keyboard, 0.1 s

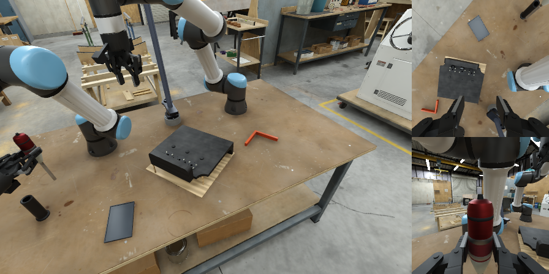R -594 426 483, 17 1 99, 99 0 -17, 37. L -277 267 662, 0 100 1, -93 0 36, 55. Camera 724, -3 63 78, 100 5 0

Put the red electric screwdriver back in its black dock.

R> a20 f1 s12 q1 x37
